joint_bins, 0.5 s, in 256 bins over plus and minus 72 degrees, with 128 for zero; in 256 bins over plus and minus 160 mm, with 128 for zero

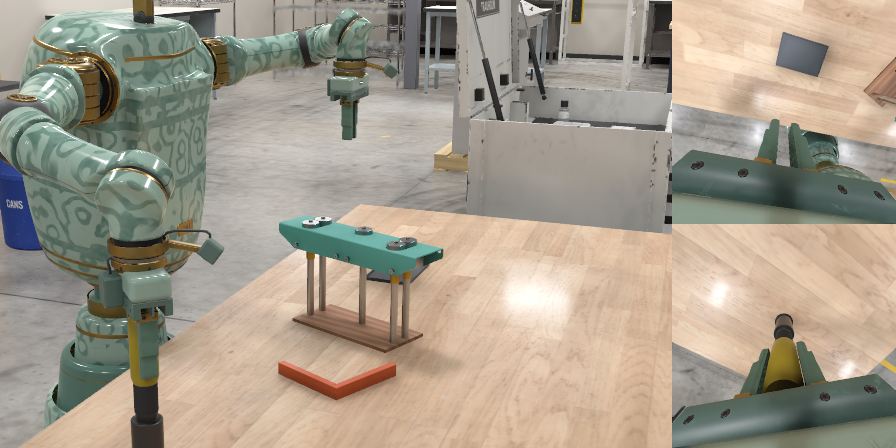R joints 96 72 -95 50 125 -100 -36, 455 -663 170, 0 0 -100, 71 -71 0, 35. L joints 105 72 -81 128 144 -124 100, 376 311 282, 0 0 -100, 0 -100 0, 15. Torso joints 299. Base. Camera 1033 -1607 635, -32 91 -26, 94 34 1

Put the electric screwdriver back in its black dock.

129 128 128 128 128 126 129 125 128 128 128 128 128 128 128 34 128 128 128 128
